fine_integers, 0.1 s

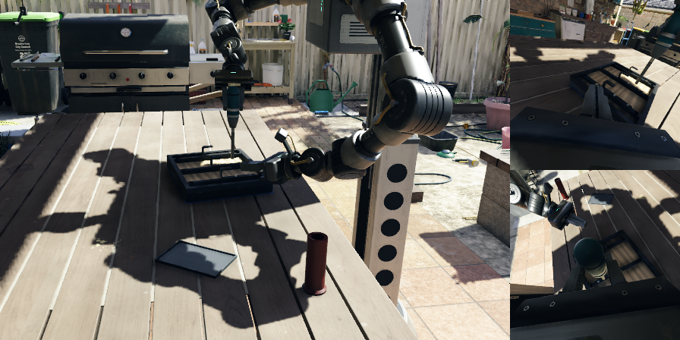R 372 31 226, 3 77 -64, 100 -3 1, 36. L 343 244 112, 80 -57 -21, -58 -81 0, 2. Base. Camera 407 1458 543, -7 -94 -34, -100 7 2
37206,3082,22585,-17304,-16842,-8163,3608,34312,24372,11204,20812,-6626,16772,198,0,0,0

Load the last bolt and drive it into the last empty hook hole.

35500,2584,22572,-17387,-16711,-8115,2648,34287,24370,11210,20815,-6628,16775,376,-1,8,-1
